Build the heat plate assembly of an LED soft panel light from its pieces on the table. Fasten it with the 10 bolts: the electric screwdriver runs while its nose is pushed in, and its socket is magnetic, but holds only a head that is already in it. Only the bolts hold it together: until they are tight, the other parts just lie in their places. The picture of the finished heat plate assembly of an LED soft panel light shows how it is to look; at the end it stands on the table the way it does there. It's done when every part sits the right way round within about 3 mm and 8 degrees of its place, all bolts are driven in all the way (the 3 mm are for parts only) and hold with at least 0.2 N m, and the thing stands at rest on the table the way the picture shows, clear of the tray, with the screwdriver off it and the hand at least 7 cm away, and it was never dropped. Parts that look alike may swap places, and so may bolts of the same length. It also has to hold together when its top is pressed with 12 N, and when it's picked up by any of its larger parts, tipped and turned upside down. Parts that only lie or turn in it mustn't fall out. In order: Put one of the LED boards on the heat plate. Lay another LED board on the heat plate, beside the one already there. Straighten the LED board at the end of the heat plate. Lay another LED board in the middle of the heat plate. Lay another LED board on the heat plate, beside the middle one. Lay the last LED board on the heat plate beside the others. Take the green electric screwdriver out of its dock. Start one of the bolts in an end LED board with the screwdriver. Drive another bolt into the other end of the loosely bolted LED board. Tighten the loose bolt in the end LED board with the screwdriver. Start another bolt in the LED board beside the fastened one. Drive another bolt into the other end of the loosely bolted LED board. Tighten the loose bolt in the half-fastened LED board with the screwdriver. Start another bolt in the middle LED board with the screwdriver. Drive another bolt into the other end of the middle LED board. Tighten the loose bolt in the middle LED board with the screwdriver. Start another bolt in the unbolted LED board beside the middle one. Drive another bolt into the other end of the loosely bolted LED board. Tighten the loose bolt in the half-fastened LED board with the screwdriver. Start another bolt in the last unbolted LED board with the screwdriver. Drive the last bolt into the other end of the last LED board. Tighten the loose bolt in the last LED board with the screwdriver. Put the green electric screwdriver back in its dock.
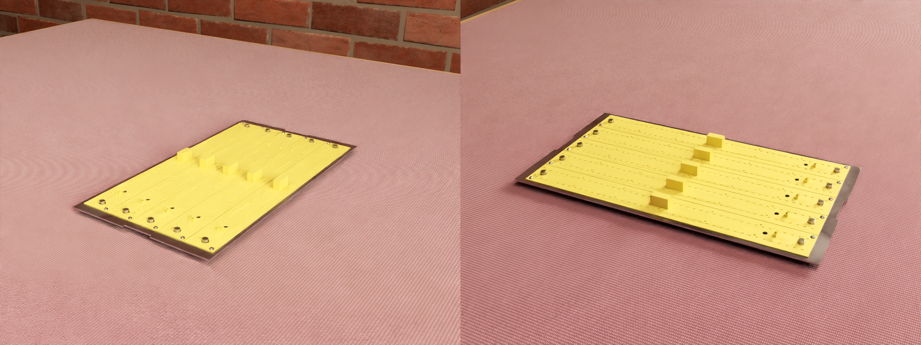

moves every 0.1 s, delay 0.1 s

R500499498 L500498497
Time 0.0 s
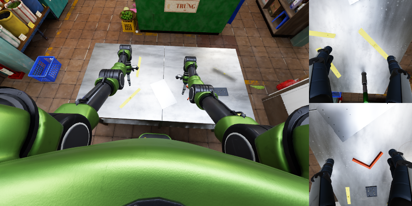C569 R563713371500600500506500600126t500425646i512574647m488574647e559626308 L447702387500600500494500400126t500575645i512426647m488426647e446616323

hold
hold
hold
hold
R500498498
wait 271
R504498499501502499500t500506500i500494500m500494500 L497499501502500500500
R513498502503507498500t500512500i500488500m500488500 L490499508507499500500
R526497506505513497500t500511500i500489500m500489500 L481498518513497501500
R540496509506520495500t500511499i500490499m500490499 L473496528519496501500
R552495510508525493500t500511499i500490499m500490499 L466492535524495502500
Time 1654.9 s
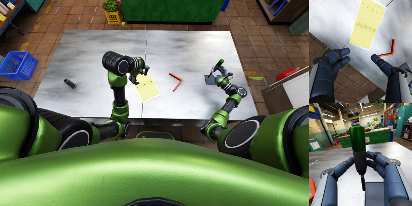C569 R617665380491504600599507508023t500480645i512519646m488520646e579649266 L480635338504599517574486566050t500534645i512467646m488468646e451653269

R553506515502517496500
R548506514502516497500
R541506512502514497500
R534505511502511498500
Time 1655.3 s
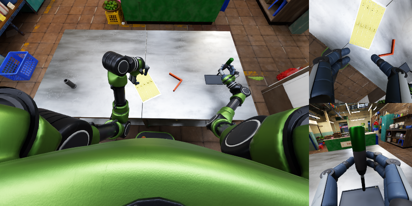C569 R636668386511501599599503489023t500480645i512519646m488520646e586645271 L480635338504599517574486566050t500534645i512467646m488468646e451653269

R522508507501508498500
R512510504
R503509501
hold
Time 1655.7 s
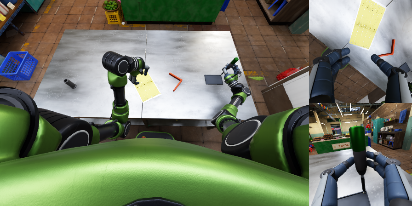C570 R645671389521499598598501479023t500480645i512519646m488520646e591642275 L480635338504599517574486566050t500534645i512467646m488468646e451653269

hold
hold
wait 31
R498500500
R498501500
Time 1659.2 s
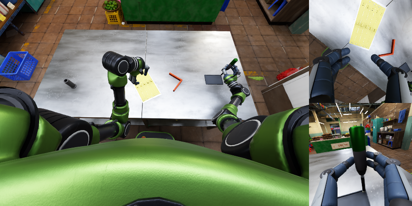C569 R646673389522499598598501478023t500480645i512519646m488520646e592641276 L480635338504599517574486566050t500534645i512467646m488468646e451653269

R498503500
R499503500
R499502500
R499500500
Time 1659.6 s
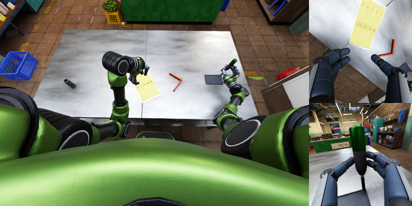C569 R646674390522499598598501478023t500480645i512519646m488520646e593641277 L480635338504599517574486566050t500534645i512467646m488468646e451653269

R498500500
hold
R498500499
hold
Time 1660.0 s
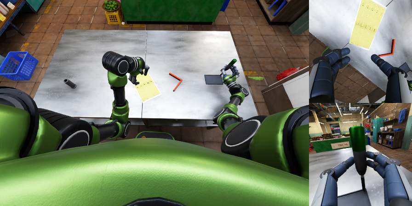C569 R645675390522499598598501478023t500480645i512519646m488520646e593640277 L480635338504599517574486566050t500534645i512467646m488468646e451653269

R498500499
hold
R498500499
hold
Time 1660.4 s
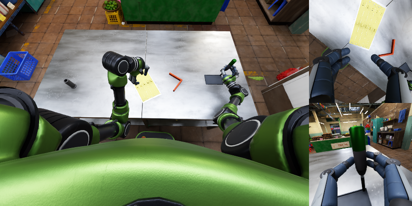C569 R645675390522499598598501478023t500480645i512519646m488520646e593640277 L480635338504599517574486566050t500534645i512467646m488468646e451653269

R499498499
hold
hold
Rt500520493
hold
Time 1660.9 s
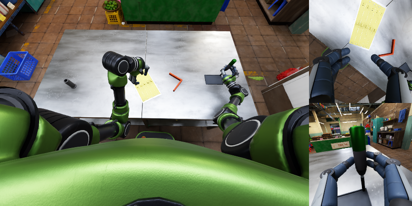C569 R645675390522499598598501478023t500480645i512519646m488520646e593640277 L480635338504599517574486566050t500534645i512467646m488468646e451653269

hold
Rt500521492
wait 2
R498499495500502500500
R498499491500504500500
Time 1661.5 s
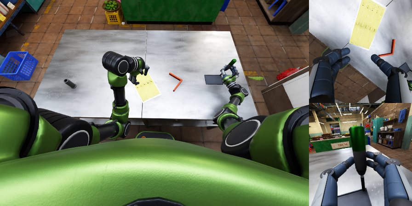C569 R645675390522499598598501478023t500479645i512519646m488519646e593640277 L480635338504599517574486566050t500534645i512467646m488468646e451653269

R497500487500509500500
R497499486501514500500
R496499486501517500500
R496499487500519500500
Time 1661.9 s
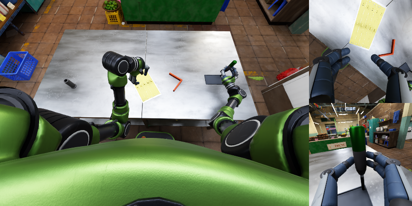C569 R645675387530499595595501470023t500479645i512519646m488519646e587645272 L480635338504599517574486566050t500534645i512467646m488468646e451653269

R496498488500520500500
R495498488500521500500
R495498488501521500500
R496498488501521499500
